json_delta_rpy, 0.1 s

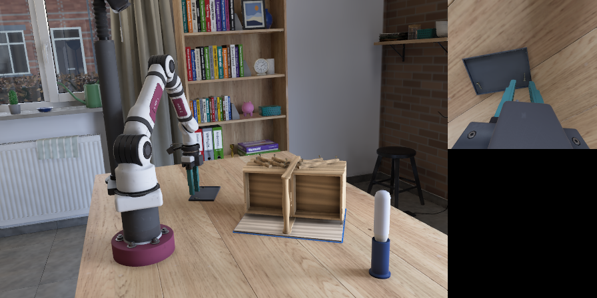R 211 344 36, 1 -1 -100, -63 -77 0, 28. Camera -18 -1036 523, 24 94 -23, 96 -26 -6

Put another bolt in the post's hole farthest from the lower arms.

{"arm": {"position": {"x": -0.3, "y": -0.4, "z": -1.5}, "grip": 0.15}}
